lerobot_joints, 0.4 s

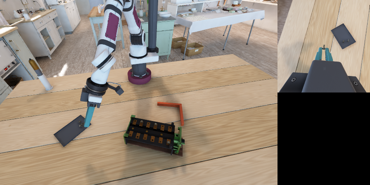R joints 22 36 93 -47 41 78, 448 -276 150, 19 -45 -87, -98 -14 -14, 11. Camera 762 -117 539, -74 10 -66, 17 98 -4
{"j1.pos": 22.5, "j2.pos": 35.7, "j3.pos": 93.5, "j4.pos": -47.3, "j5.pos": 40.6, "j6.pos": 78.1, "grip.pos": 13}

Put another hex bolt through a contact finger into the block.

{"j1.pos": 15.0, "j2.pos": 32.6, "j3.pos": 102.0, "j4.pos": -65.9, "j5.pos": 36.9, "j6.pos": 71.7, "grip.pos": 0}
